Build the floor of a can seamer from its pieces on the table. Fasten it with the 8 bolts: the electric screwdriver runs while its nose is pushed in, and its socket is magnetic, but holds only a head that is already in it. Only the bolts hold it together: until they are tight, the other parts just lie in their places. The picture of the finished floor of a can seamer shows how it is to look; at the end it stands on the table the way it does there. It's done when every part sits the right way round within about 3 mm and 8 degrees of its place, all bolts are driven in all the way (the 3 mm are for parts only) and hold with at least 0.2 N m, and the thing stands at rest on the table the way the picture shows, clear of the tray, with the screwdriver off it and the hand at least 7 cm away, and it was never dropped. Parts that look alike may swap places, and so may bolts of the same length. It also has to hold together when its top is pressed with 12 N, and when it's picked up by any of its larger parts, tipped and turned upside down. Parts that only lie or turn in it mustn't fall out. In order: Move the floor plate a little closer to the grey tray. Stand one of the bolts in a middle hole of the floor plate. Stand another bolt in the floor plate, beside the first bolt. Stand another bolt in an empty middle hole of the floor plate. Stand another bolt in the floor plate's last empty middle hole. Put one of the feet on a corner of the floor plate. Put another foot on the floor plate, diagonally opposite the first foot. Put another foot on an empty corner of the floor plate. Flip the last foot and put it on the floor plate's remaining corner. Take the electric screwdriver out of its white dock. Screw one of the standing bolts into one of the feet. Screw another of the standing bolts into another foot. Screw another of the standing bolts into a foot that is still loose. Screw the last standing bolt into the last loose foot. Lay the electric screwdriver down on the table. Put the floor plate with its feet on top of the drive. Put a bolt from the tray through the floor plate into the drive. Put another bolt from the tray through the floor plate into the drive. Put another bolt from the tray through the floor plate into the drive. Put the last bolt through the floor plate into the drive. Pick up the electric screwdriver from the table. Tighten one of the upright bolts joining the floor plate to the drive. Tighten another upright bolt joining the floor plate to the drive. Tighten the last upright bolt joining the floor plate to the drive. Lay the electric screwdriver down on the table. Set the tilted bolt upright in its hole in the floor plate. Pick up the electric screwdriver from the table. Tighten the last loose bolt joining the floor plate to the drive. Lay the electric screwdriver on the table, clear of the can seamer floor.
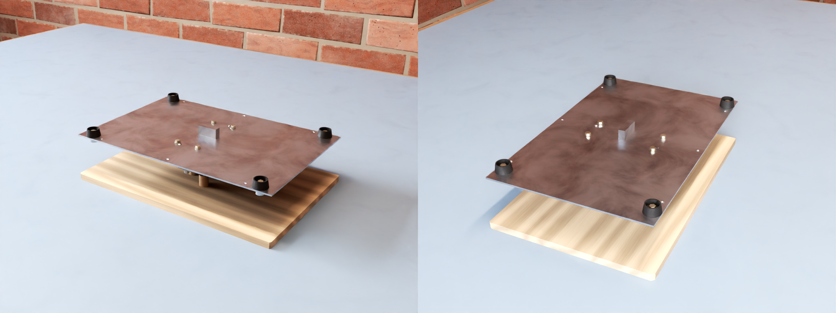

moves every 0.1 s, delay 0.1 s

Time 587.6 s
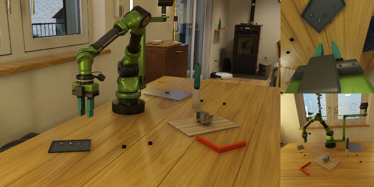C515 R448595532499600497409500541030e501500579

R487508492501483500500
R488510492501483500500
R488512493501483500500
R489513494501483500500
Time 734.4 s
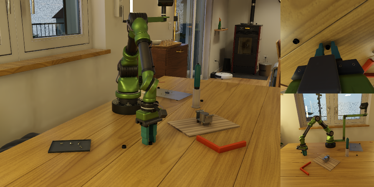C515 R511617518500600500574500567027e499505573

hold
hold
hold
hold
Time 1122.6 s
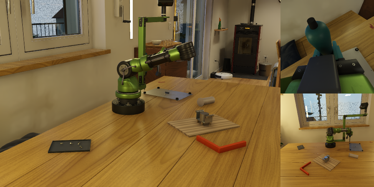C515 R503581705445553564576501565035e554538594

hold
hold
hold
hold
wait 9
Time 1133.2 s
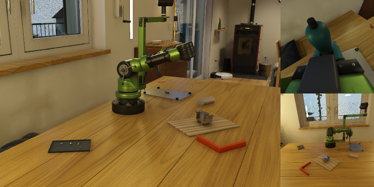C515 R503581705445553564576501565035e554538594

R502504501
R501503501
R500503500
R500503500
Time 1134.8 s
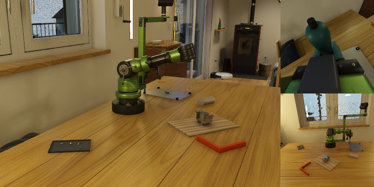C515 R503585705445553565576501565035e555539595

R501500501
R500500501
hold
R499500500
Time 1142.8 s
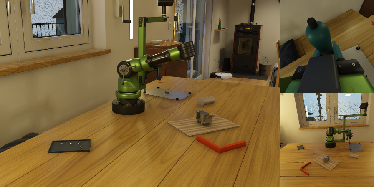C515 R503586706445553564576501565035e554537596

R500503500
hold
hold
hold
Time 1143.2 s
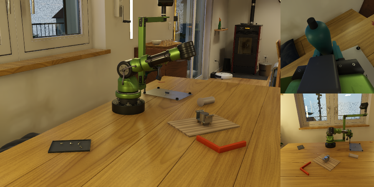C515 R503586706445553564576501565035e554537596

hold
hold
R500503500
hold
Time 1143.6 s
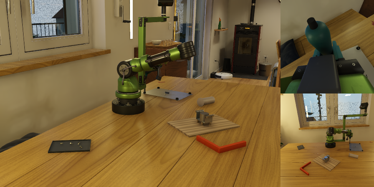C515 R503587706445553564576501565035e554537596

hold
hold
R501502500
hold
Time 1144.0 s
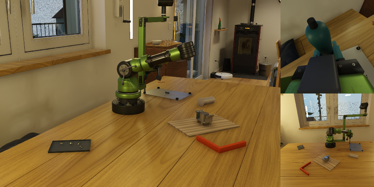C515 R503587706444553564576501565035e555537596

hold
R500501500
R500500500
R500499500
R500499500
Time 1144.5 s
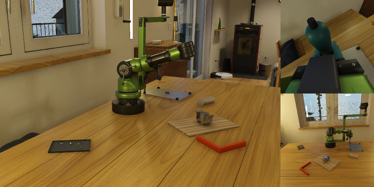C515 R503586706445553564576501565035e554537596

hold
hold
hold
Re497490502
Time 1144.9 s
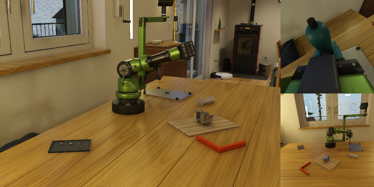C515 R503586706445553564576501565035e554537596

hold
hold
hold
hold
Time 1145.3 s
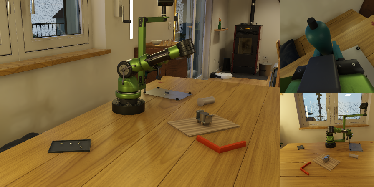C515 R503586706445553564576501565035e553535596

hold
R500500500500498500500
R499500499500496500500
R499500499500496500500
R500499500
R500498500
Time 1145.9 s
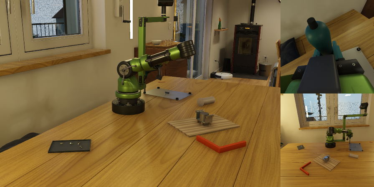C515 R503586705442553562573501568035e554536597

R500497500
R500495500
R500494500
hold
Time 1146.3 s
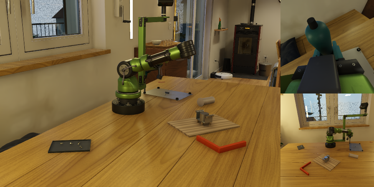C515 R503585705442553561573501568035e554536597

hold
hold
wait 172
R503496499
R507491498500501500500
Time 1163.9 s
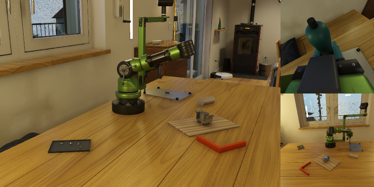C515 R503584705442553561573501568035e554536597

R516490496500503500500
R526493493500505500500
R532496491500506500500
R536499490500507500500
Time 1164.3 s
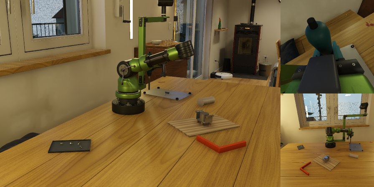C515 R512581703445553565577501564035e552536591

R537500489500507500500
R534499488500507500500
R529500490500506499500
R524502493500505499500
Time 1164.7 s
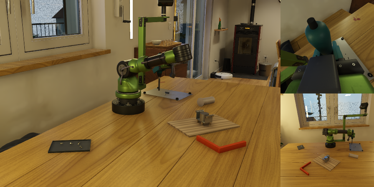C515 R527581698453553570583500556035e548539582

R518503494499504500500
R513504495
R507504496
hold
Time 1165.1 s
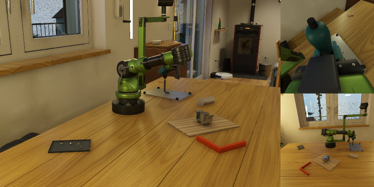C515 R534582696456553572585501552035e546540579

R501500500
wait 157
R500500500
R500502500
R500504501
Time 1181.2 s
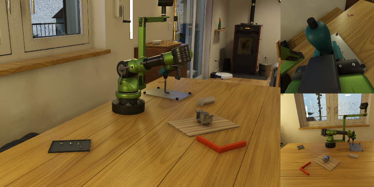C515 R535583696456553572585501552035e546541579

R500504501
R500504500
hold
R500501500
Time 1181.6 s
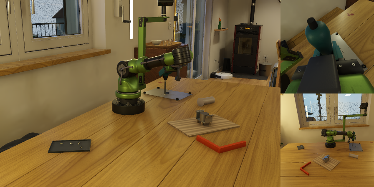C515 R535585696456553572585501552035e547541579

hold
R500500500
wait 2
Re499496500
hold
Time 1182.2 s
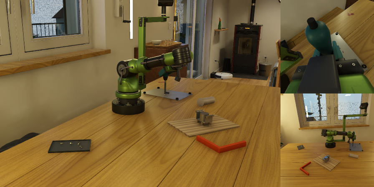C515 R535585696456553572585501552035e547542579

hold
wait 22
R500500500
R500501500
hold
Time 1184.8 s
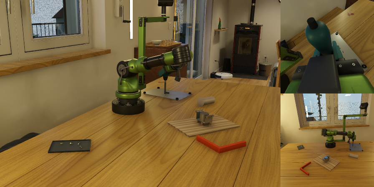C515 R535585696456553572585501552035e547541579

R500501500
R500501500
R500501500
R500501499
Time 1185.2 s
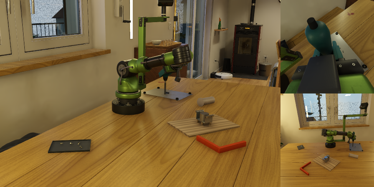C515 R535586696456553572585500552035e547541579

R500501499
R501501500
R501501500
R501501500
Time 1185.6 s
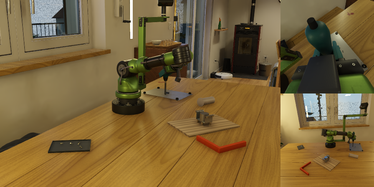C515 R535586696456554572585500552035e547541579

hold
hold
hold
R500501500
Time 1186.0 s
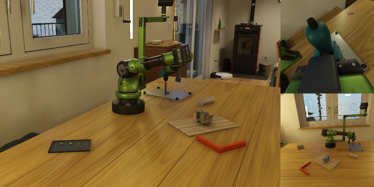C515 R535586696456554572585500552035e547541579

hold
R500502500
hold
hold
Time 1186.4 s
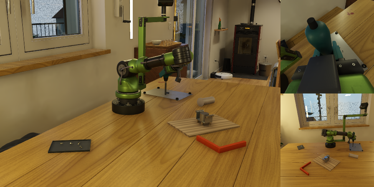C515 R535586696456553572585500552035e547541579

R500500500
R500499500
R500499500
hold
hold
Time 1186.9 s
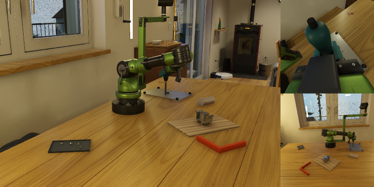C515 R535586696456553572585500552035e547541579

hold
Re497489502
hold
hold
hold
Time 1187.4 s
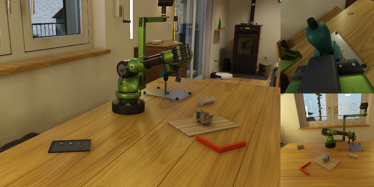C515 R535586696456553572585500552035e546539580

hold
hold
hold
hold
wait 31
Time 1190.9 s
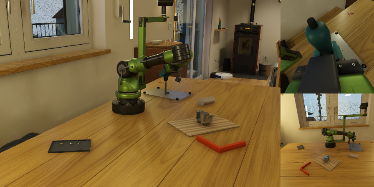C515 R535586696456553572585500552035e546539580

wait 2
R500498500
R500496500
R500494499
R501493499
R502491497
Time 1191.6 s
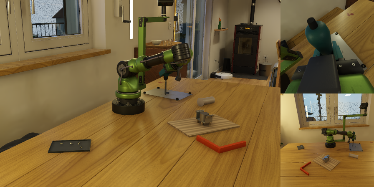C515 R535584696456553572585501552035e546538580

R504489494500501500500
R509489488501504500500
R514490483501507500500
R518493477500509500500
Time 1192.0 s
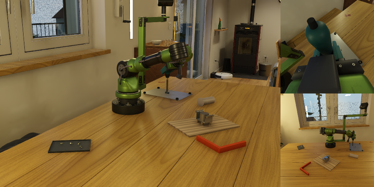C515 R538580692459553574588500548035e543536576

R521497472500510500500
R520499473500509501500
R517499476500508501500
R514500480500507500500
